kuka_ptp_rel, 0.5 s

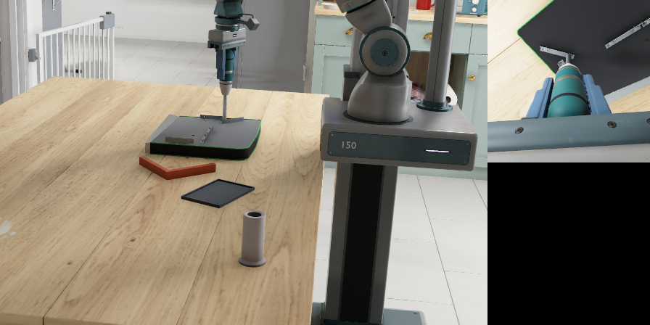R joints 93 30 -36 112 24 45 -23, -185 -394 167, -1 0 -100, 87 -49 -1, 36. Torso joints 505. Base. Camera 1964 -151 581, -95 -8 -29, -10 99 4

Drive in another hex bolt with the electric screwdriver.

PTP_REL {A1 -3.28, A2 1.75, A3 -4.87, A4 -0.33, A5 3.79, A6 1.43, A7 16.99}
GRIP(26.1)
